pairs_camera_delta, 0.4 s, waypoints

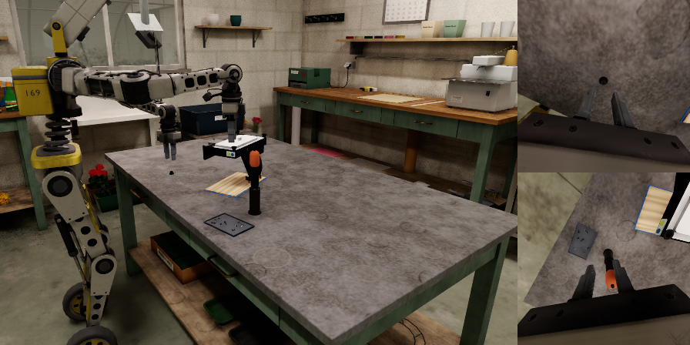R -89 -118 1277, 0 95 32, 6 -32 95, 32. L -406 -72 1743, 0 95 32, 83 18 -52, 30. Base. Camera 1336, 0 -95 -32

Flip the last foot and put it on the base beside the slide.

R: position x=+0 y=+0 z=+0 | L: position x=-2 y=+55 z=+18 rotation rx=+0.0 ry=-0.5 rz=-0.2 | base forward=+0 left=+0 turn_left=+0.0
